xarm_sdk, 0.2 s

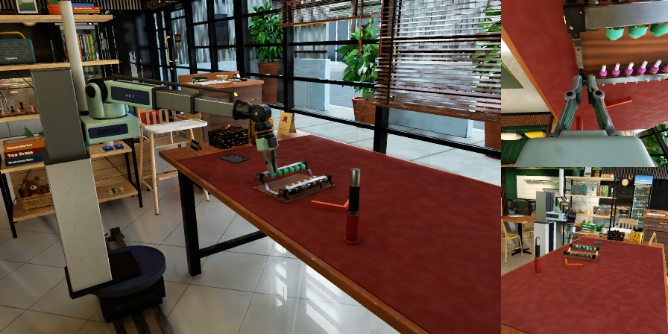R 518 -695 109, 6 -24 -97, 100 8 4, 9. Base. Camera -262 -1909 593, 46 83 -31, 87 -50 -4
arm.set_servo_cartesian([517.6, -695.4, 108.9, 177.5, 14.2, 94.2])
arm.set_gripper_position(78)
base.move(0.0, 0.0, 0.0)

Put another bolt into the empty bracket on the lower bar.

arm.set_servo_cartesian([513.2, -725.6, 72.7, 180.0, 15.4, 96.6])
arm.set_gripper_position(74)
base.move(0.1, -0.1, 0.0)
